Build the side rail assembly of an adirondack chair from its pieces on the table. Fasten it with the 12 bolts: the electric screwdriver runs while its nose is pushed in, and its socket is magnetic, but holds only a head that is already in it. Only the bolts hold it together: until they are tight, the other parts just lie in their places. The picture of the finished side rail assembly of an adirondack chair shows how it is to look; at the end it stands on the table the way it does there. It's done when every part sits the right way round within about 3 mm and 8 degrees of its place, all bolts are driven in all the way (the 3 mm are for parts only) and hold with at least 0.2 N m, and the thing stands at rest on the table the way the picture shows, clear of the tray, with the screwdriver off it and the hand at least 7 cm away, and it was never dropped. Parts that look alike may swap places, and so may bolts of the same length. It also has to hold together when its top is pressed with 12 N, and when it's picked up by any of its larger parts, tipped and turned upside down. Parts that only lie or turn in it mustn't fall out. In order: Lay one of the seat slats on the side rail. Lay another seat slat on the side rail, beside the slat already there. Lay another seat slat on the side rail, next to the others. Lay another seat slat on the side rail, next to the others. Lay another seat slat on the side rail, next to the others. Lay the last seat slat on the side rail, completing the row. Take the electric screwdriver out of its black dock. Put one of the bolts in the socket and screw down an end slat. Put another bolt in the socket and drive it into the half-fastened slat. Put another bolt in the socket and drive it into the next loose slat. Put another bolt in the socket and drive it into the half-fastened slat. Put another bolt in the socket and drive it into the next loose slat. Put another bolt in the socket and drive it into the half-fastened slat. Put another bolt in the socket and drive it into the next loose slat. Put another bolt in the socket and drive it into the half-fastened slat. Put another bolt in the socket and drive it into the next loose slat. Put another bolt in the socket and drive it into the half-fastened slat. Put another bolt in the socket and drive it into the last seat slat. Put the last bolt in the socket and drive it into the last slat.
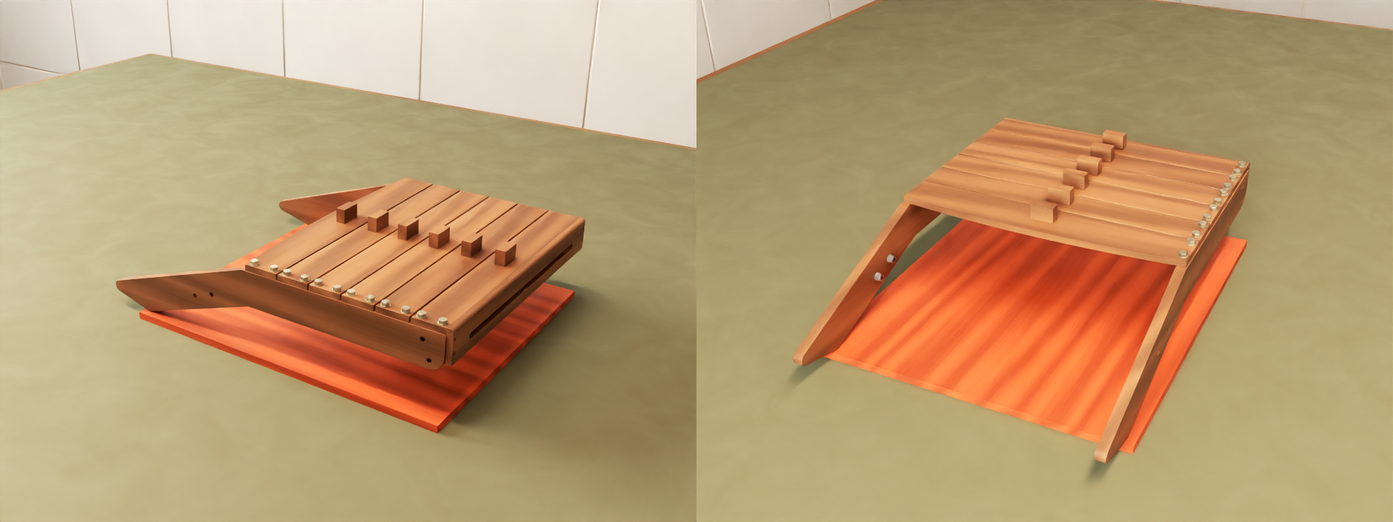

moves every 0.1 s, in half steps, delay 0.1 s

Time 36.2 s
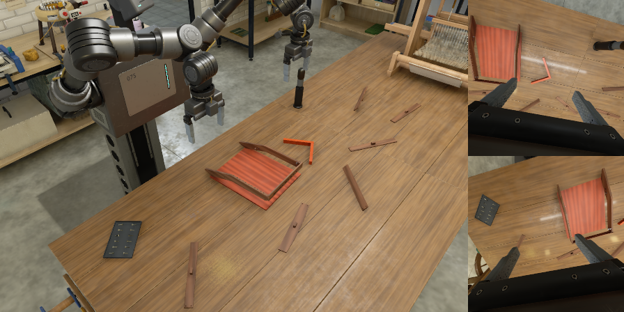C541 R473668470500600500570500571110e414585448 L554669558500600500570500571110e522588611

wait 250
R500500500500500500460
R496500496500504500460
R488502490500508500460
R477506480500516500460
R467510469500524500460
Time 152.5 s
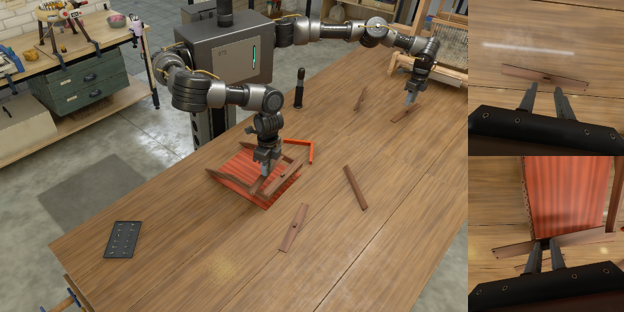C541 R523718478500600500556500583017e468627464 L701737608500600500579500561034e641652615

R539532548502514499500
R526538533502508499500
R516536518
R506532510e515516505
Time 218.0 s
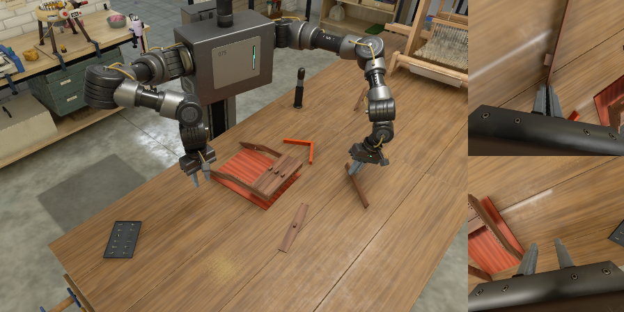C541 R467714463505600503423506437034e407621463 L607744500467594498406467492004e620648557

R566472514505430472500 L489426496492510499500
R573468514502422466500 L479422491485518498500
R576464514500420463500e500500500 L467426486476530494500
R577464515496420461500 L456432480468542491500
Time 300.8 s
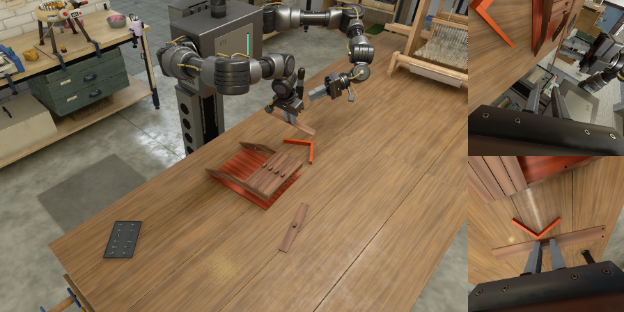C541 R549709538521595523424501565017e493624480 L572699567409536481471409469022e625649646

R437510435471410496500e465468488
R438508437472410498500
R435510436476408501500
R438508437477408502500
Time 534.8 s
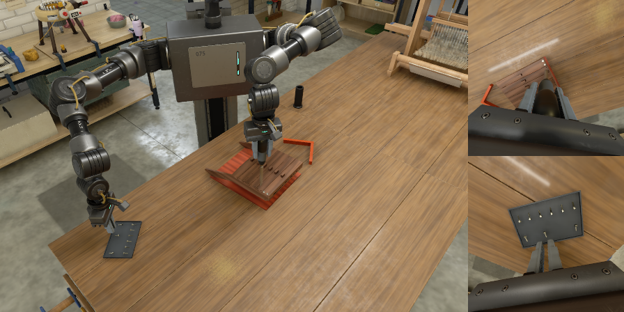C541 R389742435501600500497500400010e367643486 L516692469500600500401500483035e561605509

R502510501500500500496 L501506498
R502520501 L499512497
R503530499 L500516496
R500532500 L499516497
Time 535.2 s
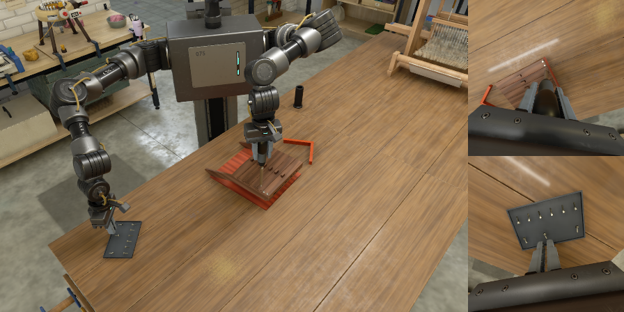C541 R389744435501600500496500400006e368644485 L516694468500600500401500483035e561606509

R500528500 L501514498
R500520500 L500510500
R502514501 L500508500
R502510501 L500506500
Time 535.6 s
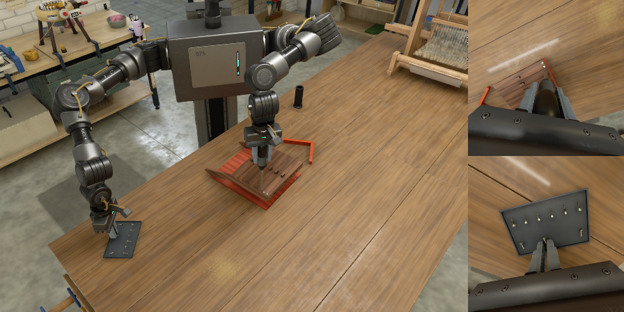C541 R389749435501600500496500400006e369647484 L516697468500600500401500483035e560608508

L500504500
R500502500 L500502500
L499502502
hold
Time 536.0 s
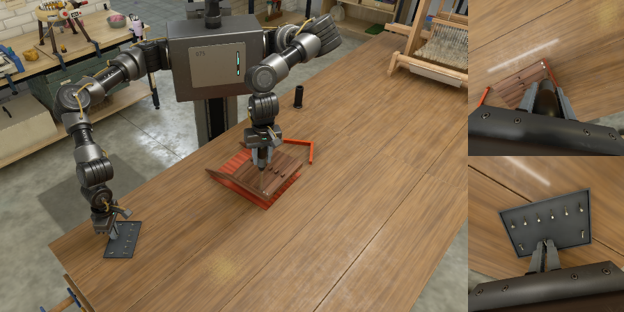C541 R390750435501600500497500400006e369648484 L516698468500600500401500483035e560609507

hold
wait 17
R500500500500500500497
hold
L500502500
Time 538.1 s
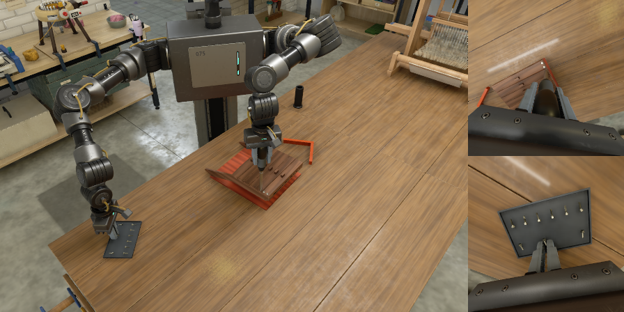C541 R389750435501600500497500400006e369648484 L516698468500600500401500483035e560609507

hold
L502504501
R500500500500500500497 L502504501
L500506500
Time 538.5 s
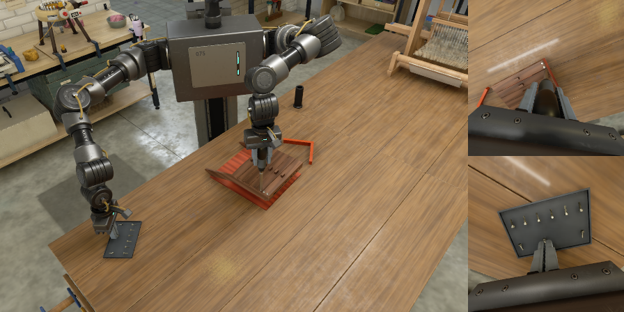C541 R389750435501600500497500400002e369648484 L516699468500600500401500483035e560609507

hold
hold
L499500502
hold
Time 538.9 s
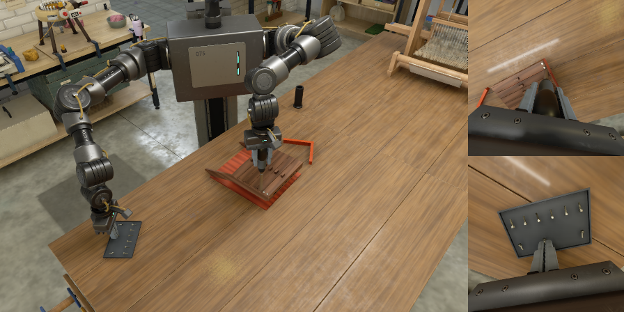C541 R390750435501600500497500400002e369648484 L516699468501600500401501483035e560610507

hold
hold
hold
hold
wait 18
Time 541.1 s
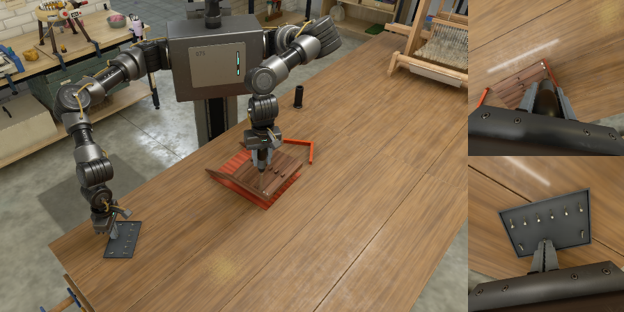C541 R389750435501600500497500400002e369648484 L516699468501600500401501483035e560610507

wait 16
R500496500 L500504500
R502488501 L500506500
R505472503 L502510501
R511456506 L502510501
R519438510 L502510501
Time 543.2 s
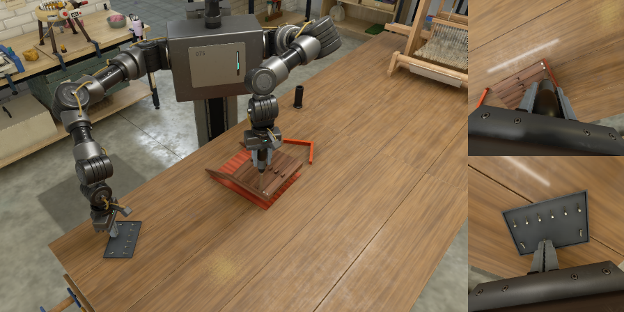C541 R390748435501600500497500400002e369647484 L516700468501600500401501483035e560610507

R534424513501498498500
R550424522503496495500
R565436530507492490500 L500508500
R584454538511490483500
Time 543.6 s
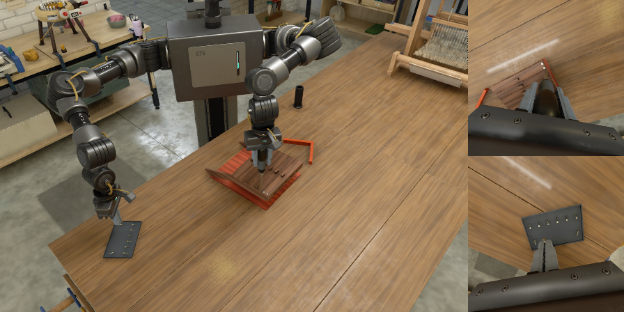C541 R395735438502600500498500400002e367639486 L516700468500600500401500483035e561610507

R599470544512486477500
R609480547511484474500 L501508498
R611486550512484473500
R616488550513484471500 L500508500
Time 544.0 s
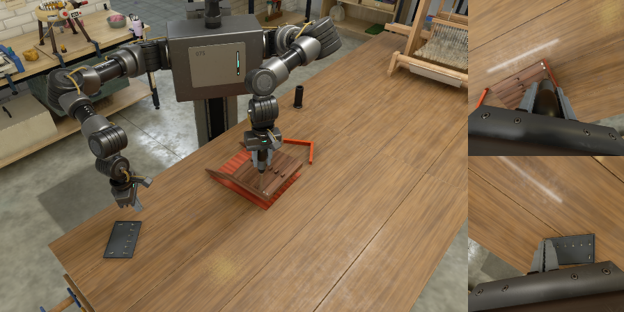C541 R415728447516598508508507401002e368636486 L516700468500600500401500483035e561610506

R617488553513484471500
R613488551511484470500 L500510500
R613488551510484469500
R613488551510484469500
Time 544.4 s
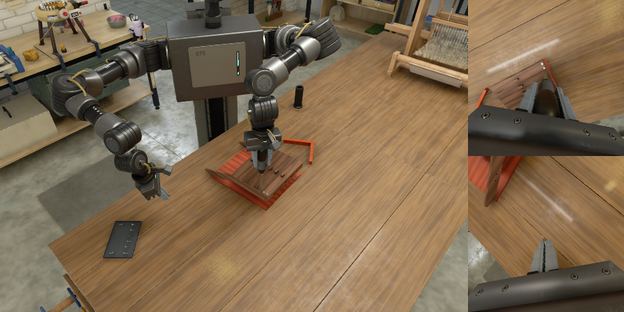C541 R437725457533593518520512403002e370639484 L516701468501600500401501483035e560611506

R613488551508484468500
R613488551508486468500
R613488551508486468500 L503508499
R612486548507486470500
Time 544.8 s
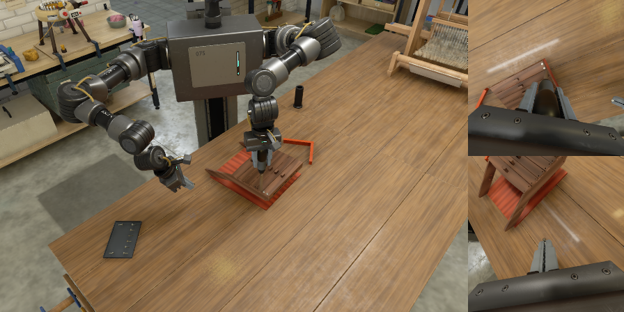C541 R456723466546585526531512406002e374645482 L516701468501600500401501483035e560611506

R614486549506486467500e535536485 L501510498
R614486549504488466500
R614488549504488466500
R610492549503490468500
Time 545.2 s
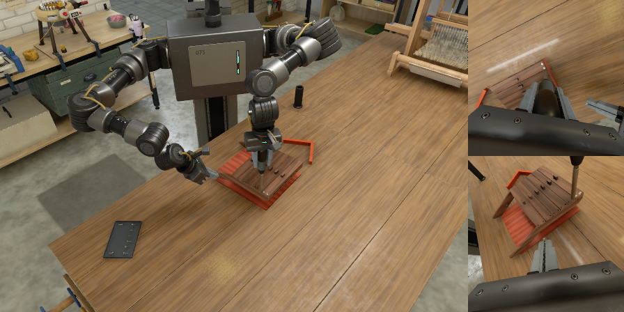C541 R480720477561571535543507410002e381651479 L517701468500600500401500483035e561611506

R601498545503492472500 L500508500
R589510541503494477500
R573522534502496483500 L502508501
R552536525
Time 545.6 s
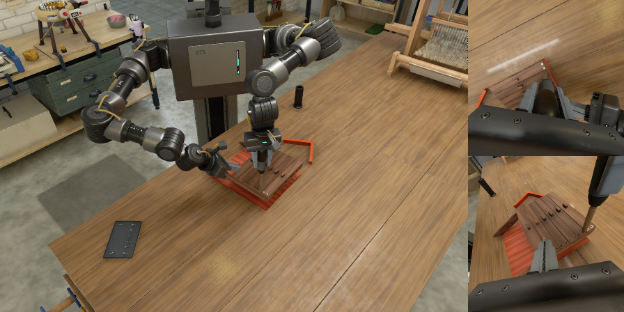C541 R498720485570559540549502413002e390661477 L516701468500600500401500483035e560611506

R534542516500500496500
R518540509
R507532504
R503522499
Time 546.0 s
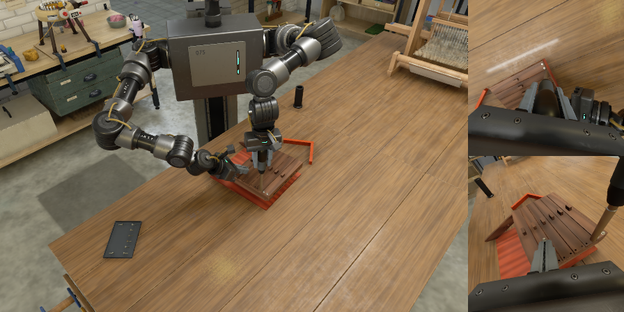C541 R504727489572557541549500413002e396669477 L517701468500600500401500483035e561611506

R501516498
R501510498
R498506499
hold
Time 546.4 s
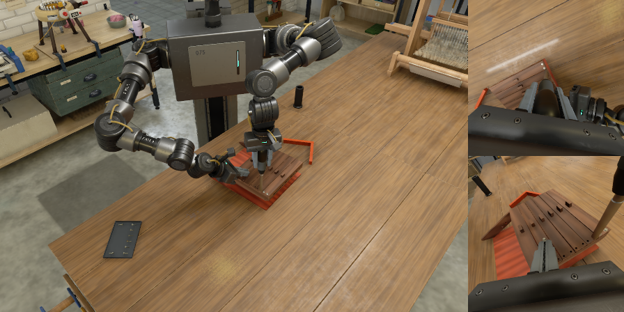C541 R505730489572557541549500413002e396671478 L517701468500600500402500482035e561611506

hold
L500504500
L500500500
L500498500
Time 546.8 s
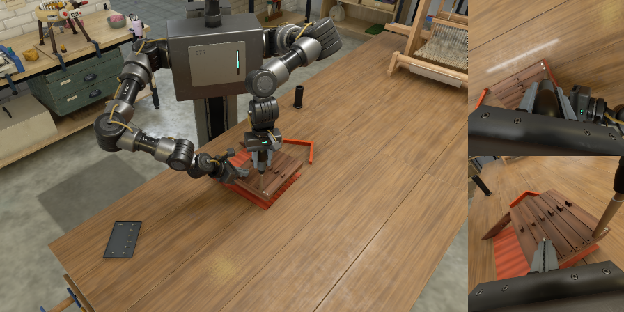C541 R505730489572557541549500413002e396671478 L517701468500600500401500483035e561611506

L502498501
L502498501
hold
L500500500
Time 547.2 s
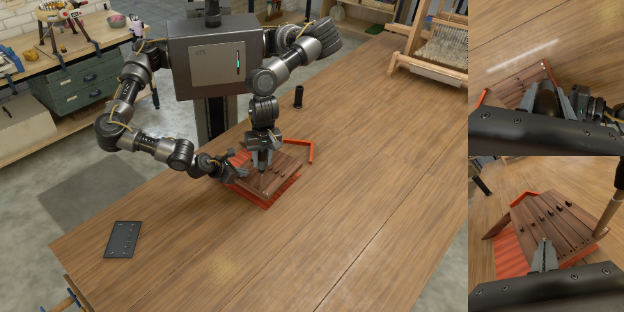C541 R505730488572557541549500413002e396671478 L517701468500600500401500483035e561610506

hold
hold
hold
hold
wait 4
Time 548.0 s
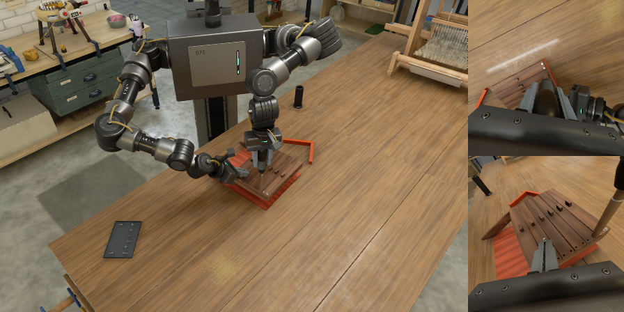C541 R505730488572557541549500413002e396671478 L517701468500600500401500483035e561610506

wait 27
L500498500
L500494500
L500492500
L502488501
L500484500
L499482502
R500498500
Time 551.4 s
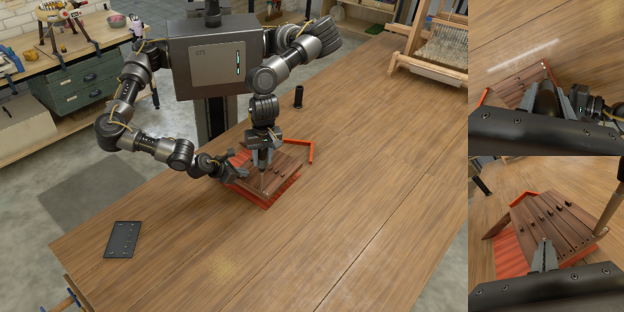C541 R505730488572557541549500413002e396671478 L517699468500600500401500483035e561609507

R499494497 L499492502
R498484490 L500488500
R495476479501502498500 L497478501
R490470468503506490500 L491460500
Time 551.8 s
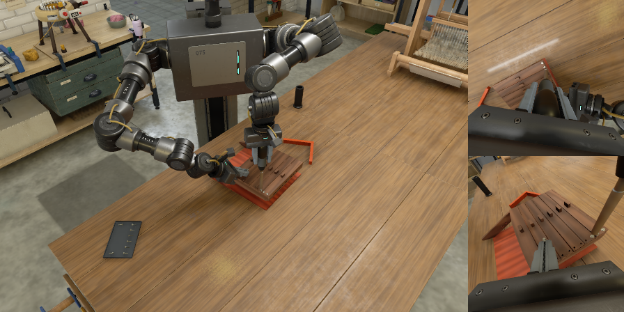C541 R504728487572557541549500413002e396670477 L516697468500600500401500483035e561608507

R484470458504510484500 L480444499
R482470449509516475500 L466434496e463458514
R482472440512524468500 L453434495
R484478437514528460500 L445446493
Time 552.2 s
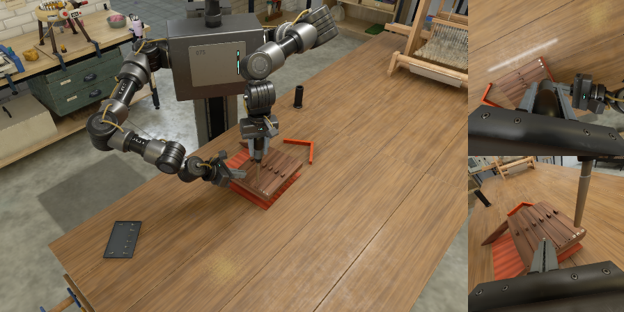C541 R502723479581546537542499409002e390671479 L512687467500600500401500483035e557603509

R485484440515530456500 L438460492
R487490448514528457500 L442482494
R489492458513524464500 L451494494
R492494468510518473500 L465502497
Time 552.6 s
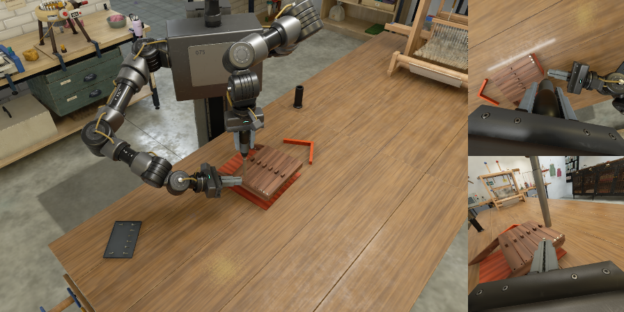C541 R499720468595520524524499403002e381683486 L501680466500600500401500483035e546599510

R495494479508512481500 L478502499
R498498490 L489502499
R500498496500504496500
hold
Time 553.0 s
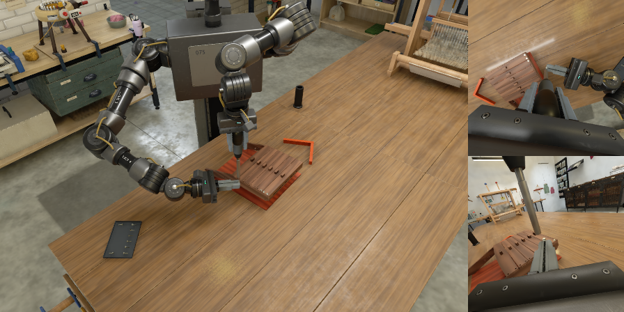C541 R498719464598509517517501402002e379691490 L497681465500600500401500483035e541600509

hold
R501500503
hold
hold
hold
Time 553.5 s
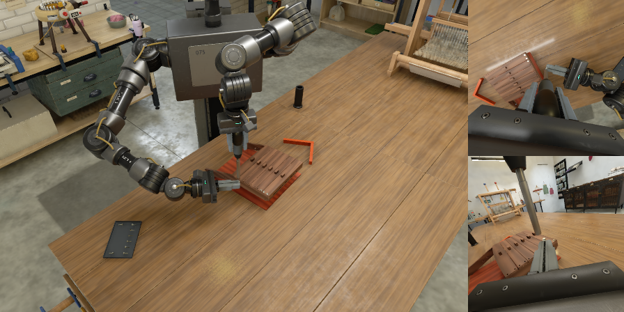C541 R498719464598508516516500401002e379691491 L497681465500600500401500483035e541600509

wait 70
L500500500
L502504496
L502510492
L503512490
L502510492
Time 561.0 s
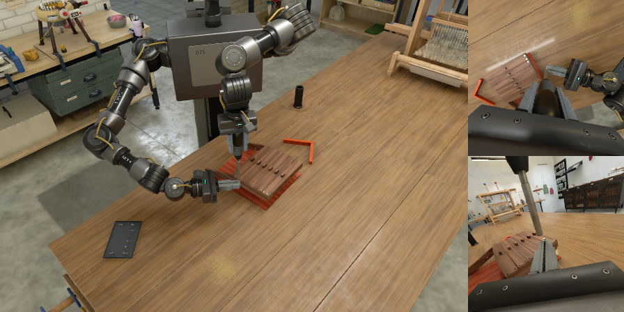C541 R498719464598508516516500401002e379691491 L497682465500600500401500483035e541601509

R500498500 L501506498
L500504500
L499506502
L499508502
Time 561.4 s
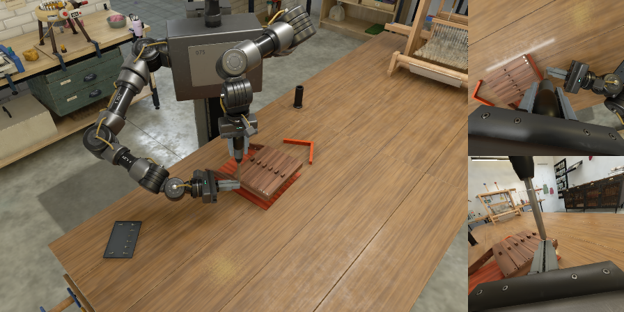C541 R498719464598508516516500401002e379691491 L497684464500600500401500483035e541602508

L499510502
L500510500
hold
L500508500
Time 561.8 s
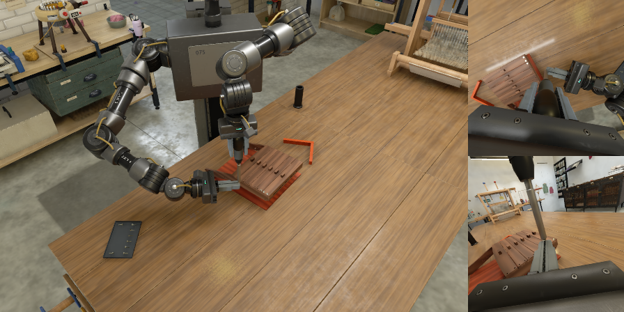C541 R498720464598509516516500401002e379691491 L497685464500600500401500483035e541602508

L501508503
L499508502
L499508502
hold
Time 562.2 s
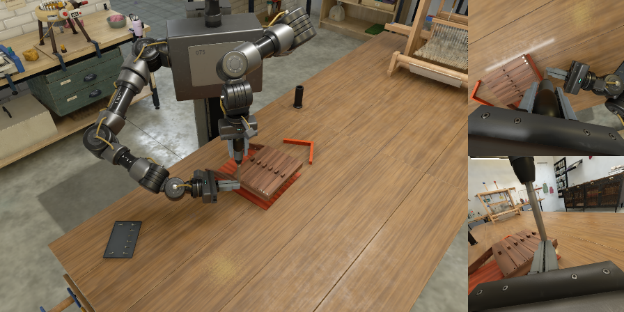C541 R498720464598509516516500401002e379691490 L497685463500600500401500483035e541603507

hold
hold
hold
hold
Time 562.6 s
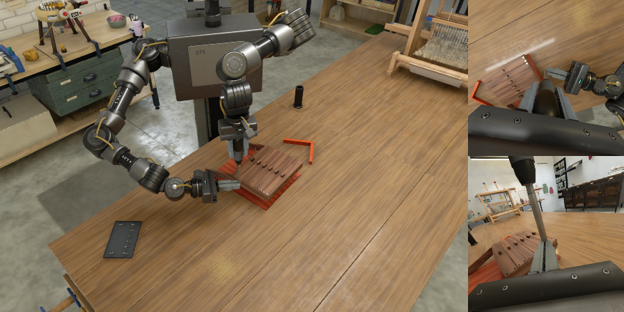C541 R498719464598509516516500401002e379691491 L497686463500600500401500483035e541603507

R500496500501498498500 L499500502
L499496502
L502496501
L501498503
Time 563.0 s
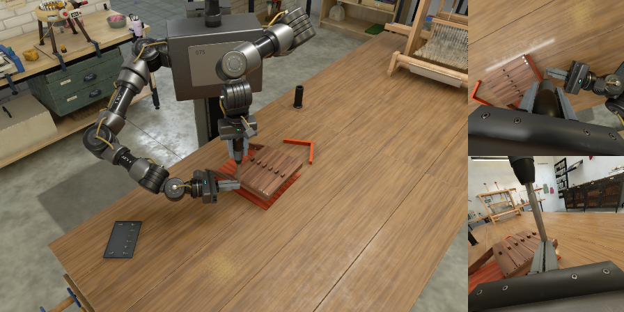C541 R498719464598509517517500401001e379691490 L497685463500600500401500483035e540603508

hold
L499500502
hold
hold
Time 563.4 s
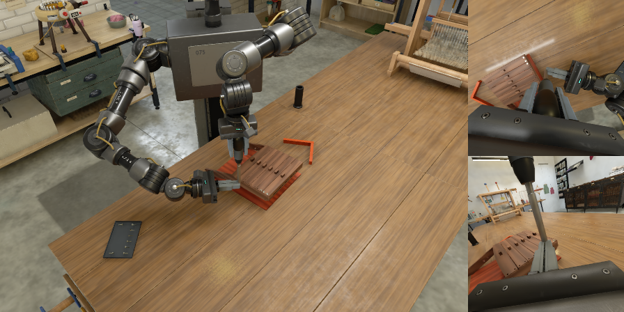C541 R498719464598508517517500401001e379691490 L497685464500600500401500483035e541603508

hold
hold
hold
hold
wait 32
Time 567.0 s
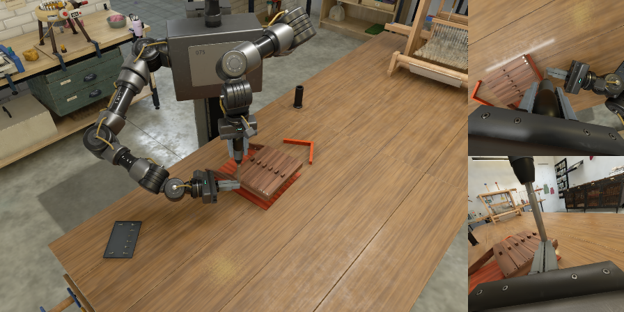C541 R498719464598508517517500401001e379691490 L497685463500600500401500483035e541603508

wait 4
R499500502500500500514
R499500502500500500509
hold
R502500501
hold
